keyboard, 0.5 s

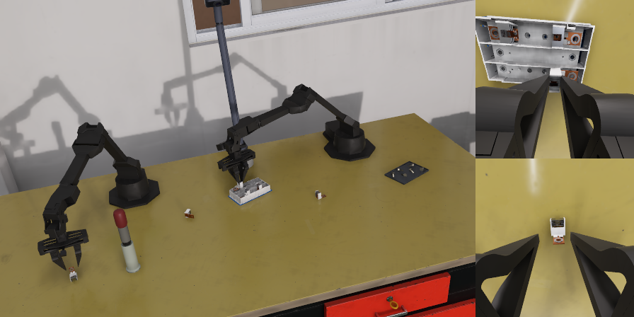R -645 1038 1256, 0 100 1, -94 0 -33, 37. L -98 1033 1672, 0 100 -1, -83 0 -56, 11. Camera 1095, -5 49 87, 99 10 0

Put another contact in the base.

L> a1 f1 w3 x10
